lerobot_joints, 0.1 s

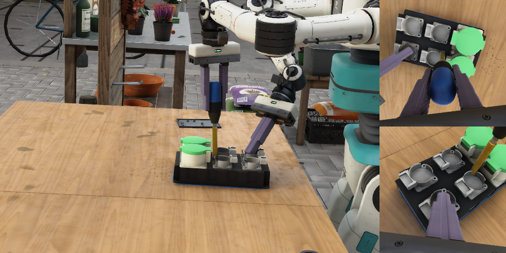R joints 85 5 -129 118 12 -54 -80, 346 114 827, 41 55 -72, 80 -60 0, 0. L joints 84 35 -82 98 89 -96 1, 453 140 955, -6 -2 -100, 88 47 -6, 36. Torso joints 391. Base. Camera 337 1790 1363, 10 -96 -27, -99 -12 6
{"right_j1.pos": 85.4, "right_j2.pos": 4.7, "right_j3.pos": -128.9, "right_j4.pos": 117.9, "right_j5.pos": 11.9, "right_j6.pos": -53.9, "right_j7.pos": -80.2, "right_grip.pos": 0, "left_j1.pos": 83.6, "left_j2.pos": 34.8, "left_j3.pos": -82.0, "left_j4.pos": 97.9, "left_j5.pos": 89.2, "left_j6.pos": -95.6, "left_j7.pos": 0.8, "left_grip.pos": 28, "t1.pos": 390.6, "forward.pos": 0.0, "left.pos": 0.0, "turn_left.pos": 0.0}

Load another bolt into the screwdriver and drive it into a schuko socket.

{"right_j1.pos": 84.1, "right_j2.pos": 4.2, "right_j3.pos": -129.6, "right_j4.pos": 116.0, "right_j5.pos": 11.4, "right_j6.pos": -53.0, "right_j7.pos": -80.1, "right_grip.pos": 0, "left_j1.pos": 83.6, "left_j2.pos": 34.9, "left_j3.pos": -81.6, "left_j4.pos": 97.2, "left_j5.pos": 89.9, "left_j6.pos": -95.7, "left_j7.pos": 0.1, "left_grip.pos": 21, "t1.pos": 390.1, "forward.pos": 0.0, "left.pos": 0.0, "turn_left.pos": 0.0}
